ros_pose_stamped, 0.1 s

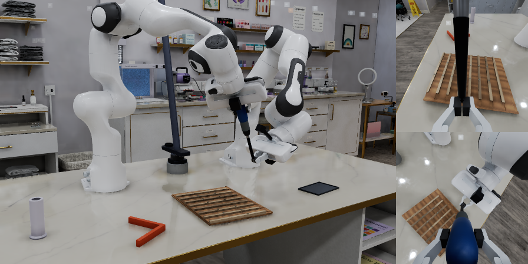R 498 -39 344, -23 56 -79, 75 62 22, 34. L 495 40 158, 0 -89 -46, -100 0 0, 2. Camera 1574 -922 509, -82 54 -17, 55 84 1
right_pose: {position: {x: 0.4978, y: -0.0393, z: 0.3435}, orientation: {x: -0.375, y: -0.870, z: -0.223, w: 0.230}}
right_gripper: {position: 0.0342}
left_pose: {position: {x: 0.4955, y: 0.0403, z: 0.1585}, orientation: {x: 0.606, y: -0.604, z: 0.366, w: 0.367}}
left_gripper: {position: 0.0018}

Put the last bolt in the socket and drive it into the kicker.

right_pose: {position: {x: 0.4970, y: -0.0412, z: 0.3476}, orientation: {x: -0.378, y: -0.868, z: -0.225, w: 0.228}}
right_gripper: {position: 0.0004}
left_pose: {position: {x: 0.4953, y: 0.0385, z: 0.1612}, orientation: {x: 0.604, y: -0.604, z: 0.368, w: 0.368}}
left_gripper: {position: 0.0031}
